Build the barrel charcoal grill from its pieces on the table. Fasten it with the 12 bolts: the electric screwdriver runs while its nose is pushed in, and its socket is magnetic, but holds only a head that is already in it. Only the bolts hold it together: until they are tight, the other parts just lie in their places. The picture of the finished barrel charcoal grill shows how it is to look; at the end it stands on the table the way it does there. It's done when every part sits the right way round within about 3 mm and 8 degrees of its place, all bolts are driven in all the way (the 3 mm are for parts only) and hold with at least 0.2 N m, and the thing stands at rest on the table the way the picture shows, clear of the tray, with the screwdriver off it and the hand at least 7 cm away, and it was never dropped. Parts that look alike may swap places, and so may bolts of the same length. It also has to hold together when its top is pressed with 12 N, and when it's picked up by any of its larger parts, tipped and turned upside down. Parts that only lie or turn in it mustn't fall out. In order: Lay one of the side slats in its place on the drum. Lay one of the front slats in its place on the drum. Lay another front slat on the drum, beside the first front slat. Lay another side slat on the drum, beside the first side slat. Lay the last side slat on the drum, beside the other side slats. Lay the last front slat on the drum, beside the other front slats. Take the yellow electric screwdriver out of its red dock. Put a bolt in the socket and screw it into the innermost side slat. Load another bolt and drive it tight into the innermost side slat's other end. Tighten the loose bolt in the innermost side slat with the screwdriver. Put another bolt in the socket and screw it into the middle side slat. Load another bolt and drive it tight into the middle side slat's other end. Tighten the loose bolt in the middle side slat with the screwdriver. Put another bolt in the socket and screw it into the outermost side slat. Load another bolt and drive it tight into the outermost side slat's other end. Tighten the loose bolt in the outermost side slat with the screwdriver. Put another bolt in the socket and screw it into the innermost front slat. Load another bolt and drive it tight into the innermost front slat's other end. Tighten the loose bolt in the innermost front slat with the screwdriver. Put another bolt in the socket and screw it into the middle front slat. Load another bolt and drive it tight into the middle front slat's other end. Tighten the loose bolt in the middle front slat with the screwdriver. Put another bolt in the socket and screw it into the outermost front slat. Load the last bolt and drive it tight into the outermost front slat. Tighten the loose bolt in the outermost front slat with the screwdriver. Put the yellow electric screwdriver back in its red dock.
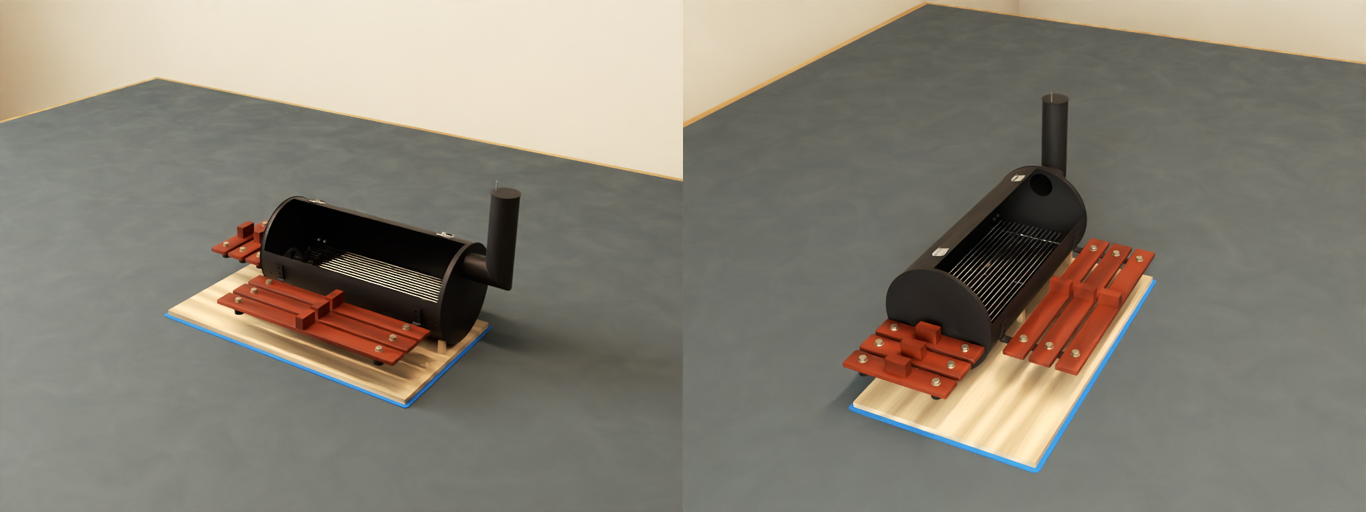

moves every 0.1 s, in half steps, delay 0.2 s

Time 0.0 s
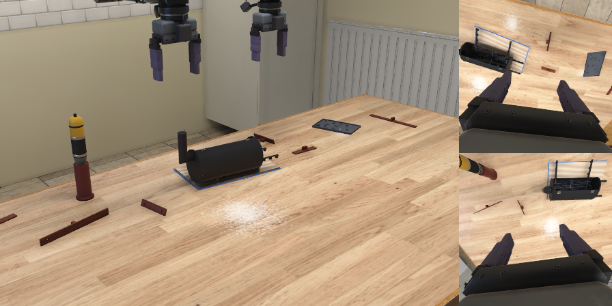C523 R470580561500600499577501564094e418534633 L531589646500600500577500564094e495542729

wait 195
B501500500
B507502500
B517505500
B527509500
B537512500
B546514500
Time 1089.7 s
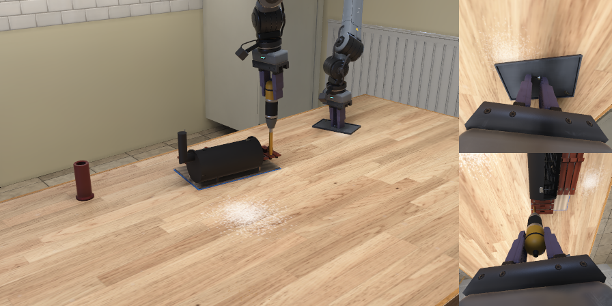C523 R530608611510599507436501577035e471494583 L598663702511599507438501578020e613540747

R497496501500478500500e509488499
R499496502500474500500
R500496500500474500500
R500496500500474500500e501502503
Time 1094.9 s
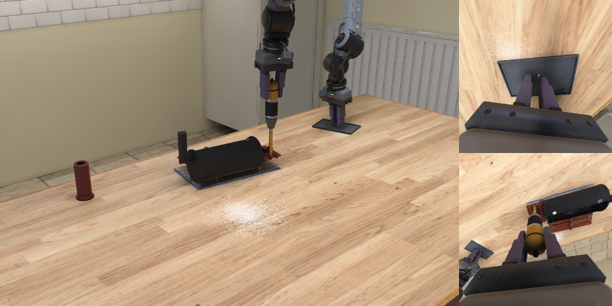C523 R530609610495599511410501457035e481492585 L598656702511599507431503572020e614537749

L500476500491448496500
L500482500491446496500
R499506502 L501486498491446496500e491508529
L501488498491446496496
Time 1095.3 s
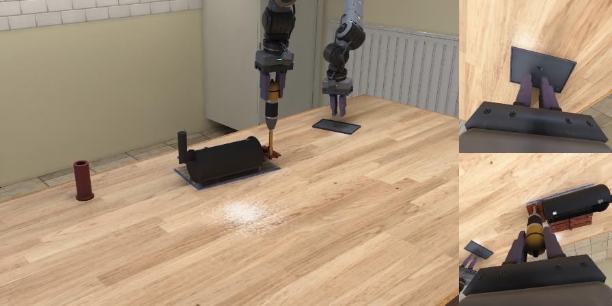C523 R530609610495599512410501457035e481492585 L597651702512599505410509544020e614536755

L500490500491448496500
L501490498491448496492
L499492497490446498500
L500494500490446498500
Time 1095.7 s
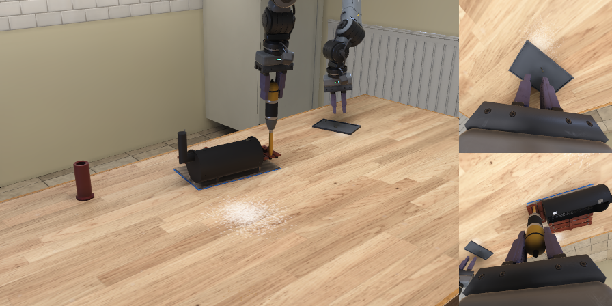C523 R530609610495599511410501457035e481492585 L597649701513599502401513498015e612537761

L500494500490448498500
L499494497490448498500
L501494498490448498500
R498506499 L501496498490448498497
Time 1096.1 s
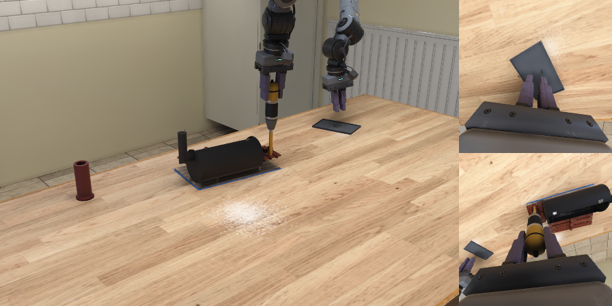C523 R530609610495599511410501457035e481492585 L597648701513599501408513462015e609539765

L500496500489446500500
L498496499489446500506
L501496498491448501500
L501496498491448501500
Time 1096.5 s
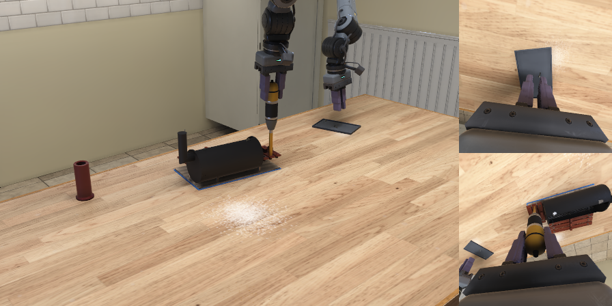C523 R530609610496599512410501457035e481492585 L597647700514599498431508428010e606540769

L501498498488448502500e476510523
R499506502 L500500500488448502500
L500498500490446503500
L501498498490448503503
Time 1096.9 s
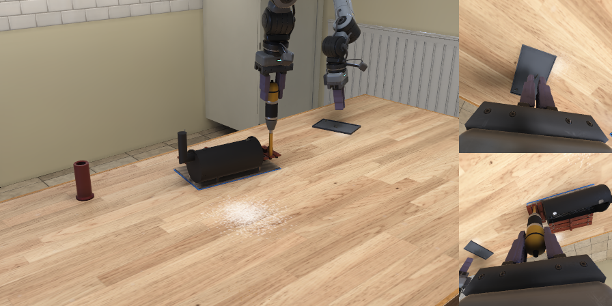C523 R530609610495599511410501456035e481492585 L597646700514599496466501406011e601542774

L499500497488448502500
L499500497488448502500
L500500500490448503496
L500502500490446503500
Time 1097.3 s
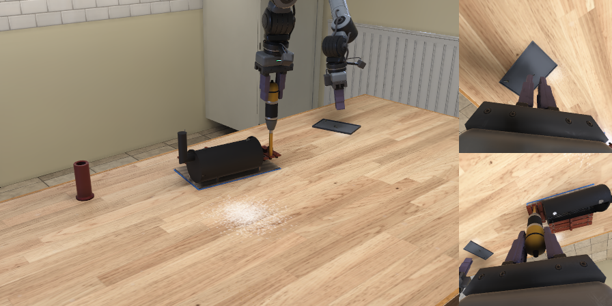C523 R530609610495599511410501457035e481492585 L597646699514599493506492400014e596544777

L501502498490446503500
L501502498490448505505
L500502500490448505500
L498504499490448505500
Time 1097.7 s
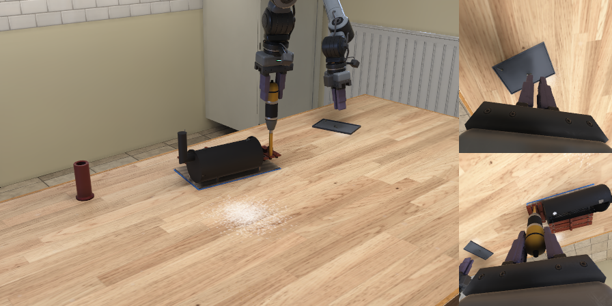C523 R530609610495599511410501457035e481492585 L597646698514599491546486412009e589546780

L498504499488448504500
L501504498488448504500
L500504500489448506500e454512508
L501504498489448506500
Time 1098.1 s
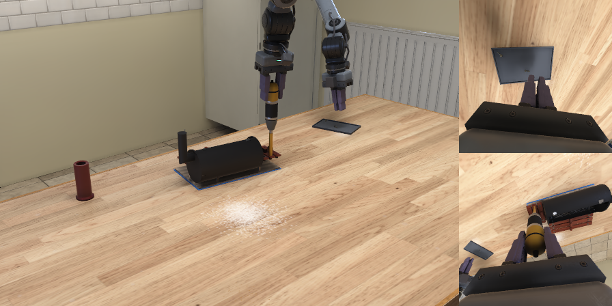C523 R530609610495599511410501457035e481492585 L598647698515598488580481443009e582549782

L500506500489448506500
L501506498489448506500
L499508497488448508500
L499508497488448508500
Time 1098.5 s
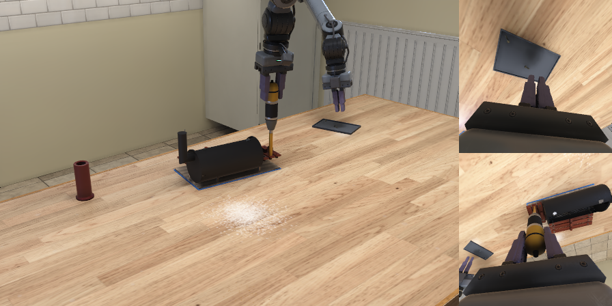C523 R530609610495599511410501457035e481492585 L598648698515598486595482476009e571551783

L500508500489448506500
L500510500489448506500
L501514498488448508500
L499516497488450508500
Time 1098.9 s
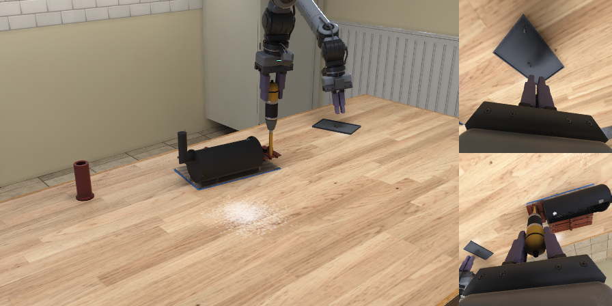C523 R530609610495599511410501457035e481492585 L598650697515597483598488517009e561554782

L499520497490450509500
L501526498490454509500
L501530498491468505500
L500530500494480504500
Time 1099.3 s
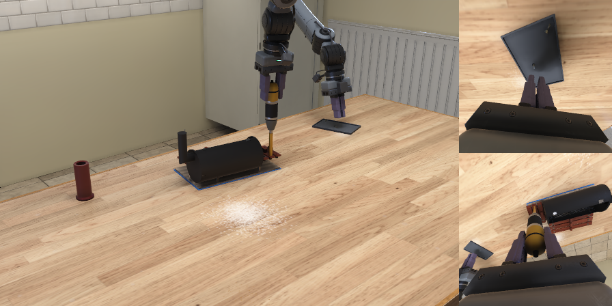C523 R530609610495599511410501457035e481492585 L598655697515597480585497553009e551556777

L500518500
L500506500500498500500
hold
hold
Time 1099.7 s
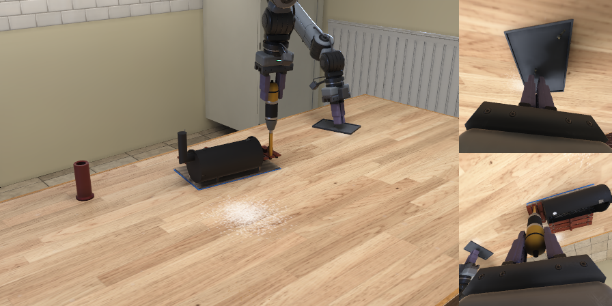C523 R530609610495599511410501457035e481492585 L599659697515597479580500560009e550557774

hold
hold
hold
hold
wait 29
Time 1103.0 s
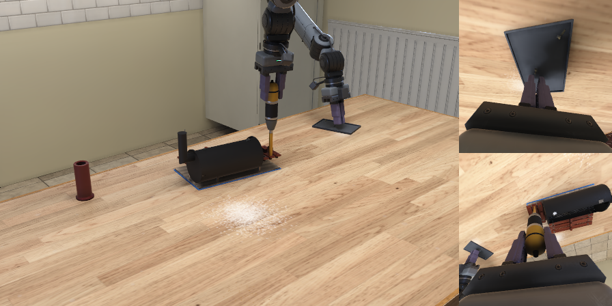C523 R530609610495599511410501457035e481492585 L598659697516597479580500560009e550557774

hold
hold
hold
hold
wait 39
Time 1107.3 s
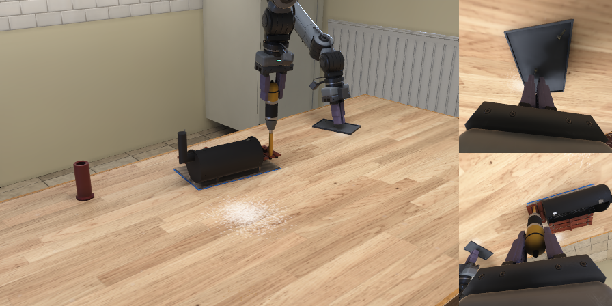C523 R530609610495599511410501457035e481492585 L598659697516597479580500560009e550557774

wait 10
L500502500
R497502501 L498506499
R500498500 L498508499
R500496500 L498510499
R500494500 L501512498
R500490500 L501510498
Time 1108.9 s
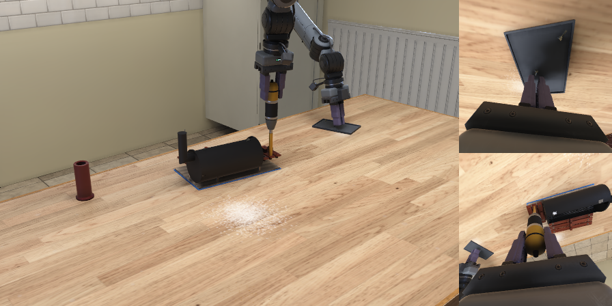C523 R530609610495599511410501457035e481492585 L598661697515597479580500560009e550557773

R500480500 L499508497
R504458500500504500500 L499506497
R508444501500514500500 L499504497500500500492
R516444502498530499500
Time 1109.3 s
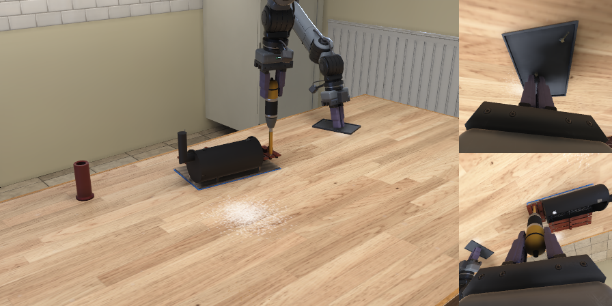C523 R530606611496599511410501457035e479489584 L598663697516597479580500560009e551558772

R517454505497546501500e495482496
R519464505497552501500 Le497500497
R519472505498552499500 L500502500
R521478506498552499500
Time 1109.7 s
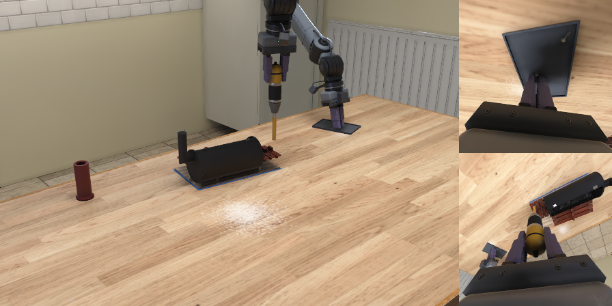C523 R533595611499599510402500483035e478485583 L598663696516597480580500560007e550558772

R519486507500552500500
R519486507501552498500
R517488505501554498500
R517492505500554500500
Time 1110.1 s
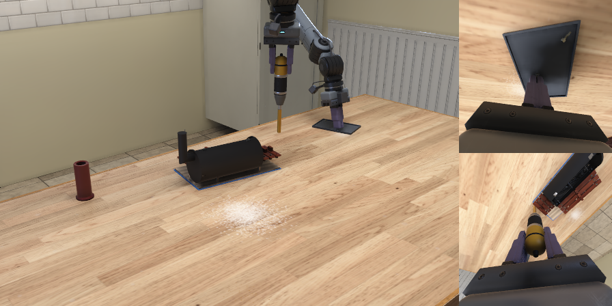C523 R538591614504599509404501528035e477486583 L598663696515597479580500560002e550558771

R517494505502552501500
R521496506503550499500
R521500506501546498500
R519508507501534498500e509510504
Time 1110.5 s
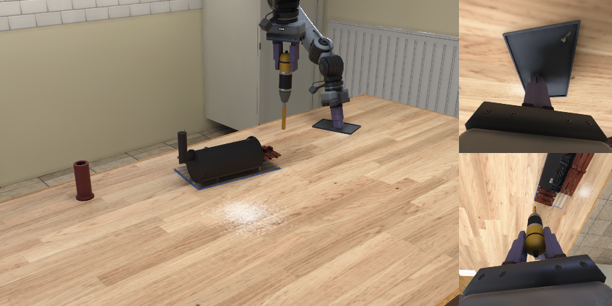C523 R541590615507599508420501560035e477489583 L598663696515597479580500560002e550558771

R517510505503522499500
R509506504503512499500
hold
hold
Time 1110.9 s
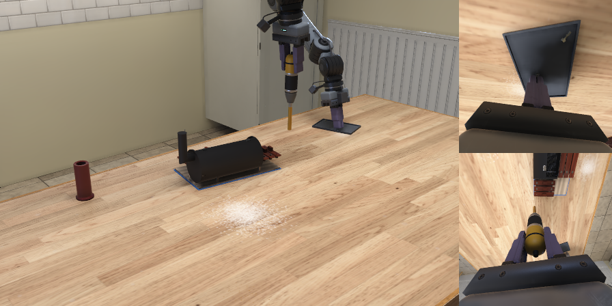C523 R545592617510599508436500577035e479492584 L598663696515597479580500560002e550558771

hold
hold
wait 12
L500484500
L500460500
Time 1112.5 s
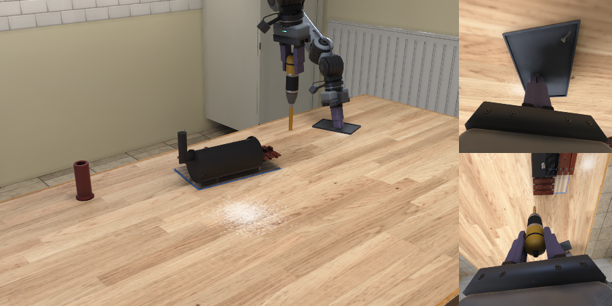C523 R545592617510599508436501577035e478492584 L598663696515597479580500560002e550558771

L498446484500514496500
L490446464497530492500
L488464454496542488500
L488484454497550486500
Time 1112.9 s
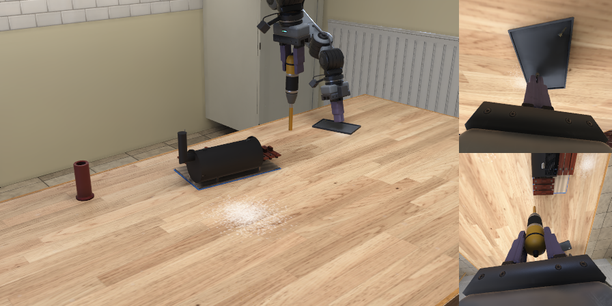C523 R545592617510599508436501577035e478492584 L597652693516596477586498551002e551556776

L491496458496552483500
L490500460495552481500
L489502461495552481500
L491502462495550479500
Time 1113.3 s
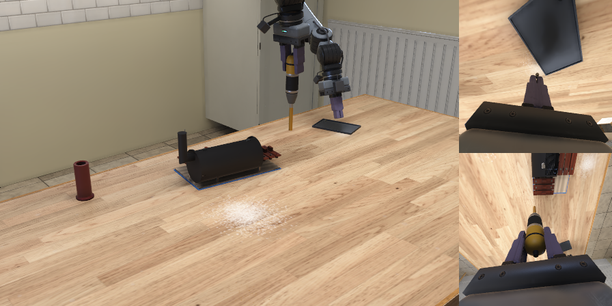C523 R545592617510599508436501577035e478492584 L595650684517593469597489520002e560556777

L493502463496550477500
L490502464496550477500
L490502466497548475500
L490500466497546475500
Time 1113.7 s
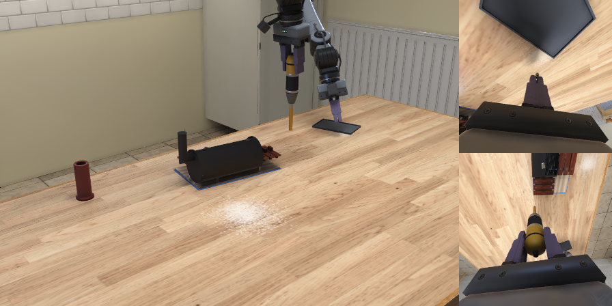C523 R545592617510599508436501577035e478492584 L592651674519589458593470477002e570555775

L490502464498546473500
L492502465496546471500
L492502467496546471500
L492500467497546469500
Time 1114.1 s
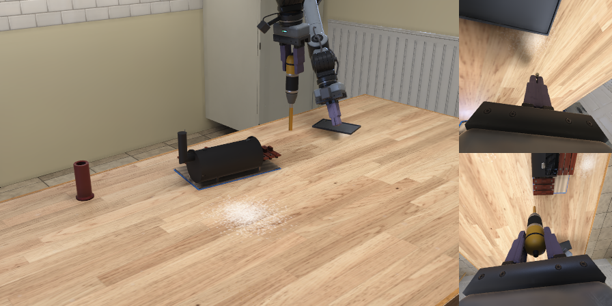C523 R545592617510599508436501577035e478492584 L590651666520584450571452448002e576555770

L492500467497544469500
L492500467498544467500
L492500467499542465500
L492500467497542464500
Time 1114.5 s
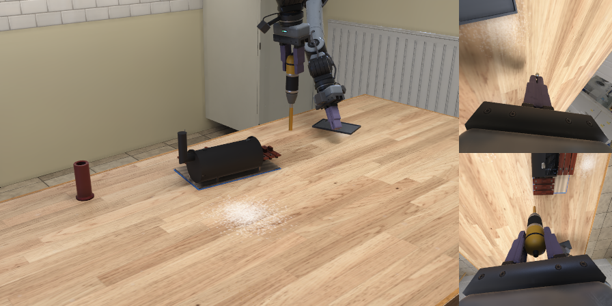C523 R545592617510599508436501577035e478492584 L588652660521579442541439432002e581555765

L490500466497540464500
L490498466498540463500
L490498466498538461500
L493498467498536461500
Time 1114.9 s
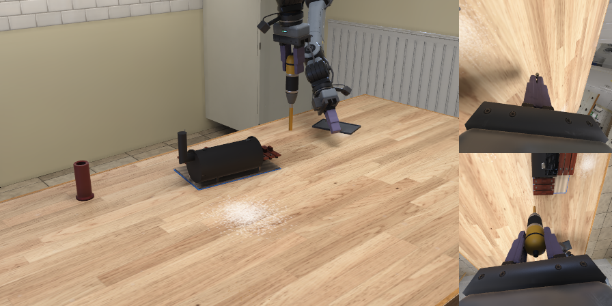C523 R545592617510599508436501577035e478492584 L586652653522572434499433426002e584556758

L493498467498536461500
L492498467499536459500
L490498466499534459500
L490496466498534456500
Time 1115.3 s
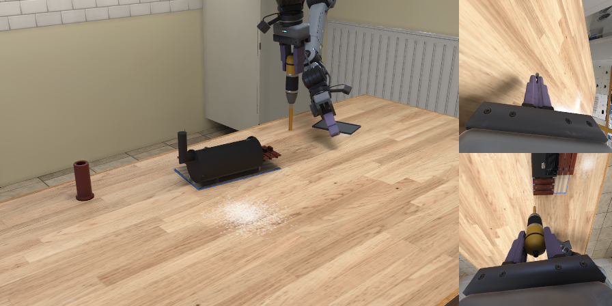C523 R545592617510599508436501577035e478492584 L584651646523564427458439433002e584556750

L492496467499532454500
L490498466498530456500
L491496462499530454500
L490494460499530452500
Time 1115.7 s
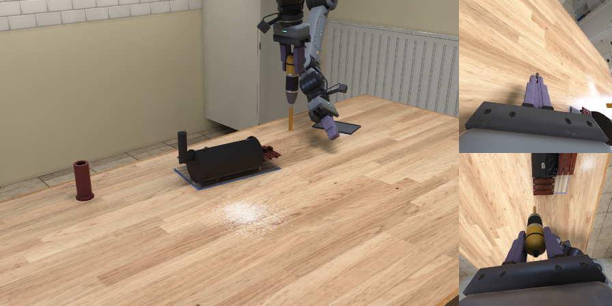C523 R545592617510599508436501577035e478492584 L582651639525556421425459448002e583557741

L488494454499526454500
L484494448500524457500
L482494448500518468500
L489494453499510480500
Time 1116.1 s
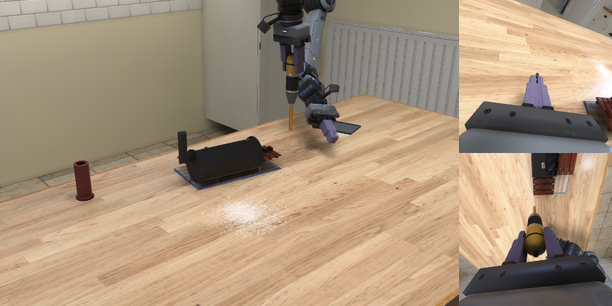C523 R545592617510599508436501577035e479492584 L579650629525547415406489467002e577558730

L492496471
L497498490501500498500
hold
hold
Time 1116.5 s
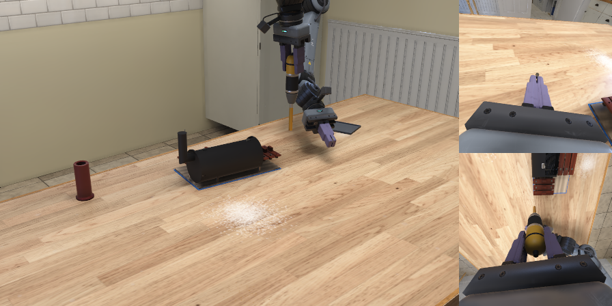C523 R545592617510599508436501577035e478492584 L577649621525543413404501473002e572557723

hold
hold
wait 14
R514498501499504502500
R540498503499512502500
